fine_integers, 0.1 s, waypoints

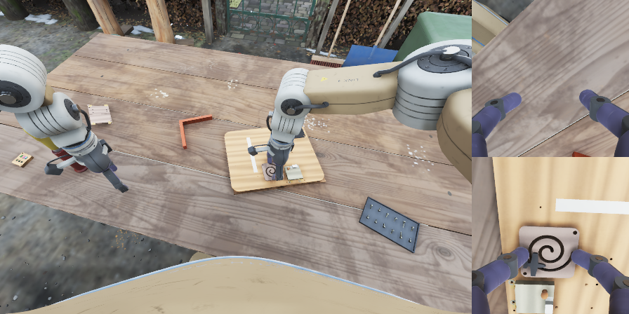R 412 -118 37, 1 -1 -100, 99 15 1, 45, tips 0 -31 146, 0 30 146. L 340 323 116, 0 0 -100, 77 64 0, 62, tips 0 39 146, 0 -39 147. Base. Head 0 57. Camera 92 2 604, 54 0 -84, 0 -100 0
41212,-11848,3708,20442,23685,50,4463,0,-3090,14553,0,3033,14630,34017,32261,11623,-13315,-28438,26,6186,0,3936,14616,0,-3910,14687,0,0,0,-12,9943

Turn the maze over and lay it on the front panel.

41167,-11856,3926,20606,23700,88,4964,0,-3304,14652,0,3236,14628,34064,32231,11571,-13151,-28514,209,6169,0,3917,14635,0,-3947,14693,0,-5,0,-116,9930
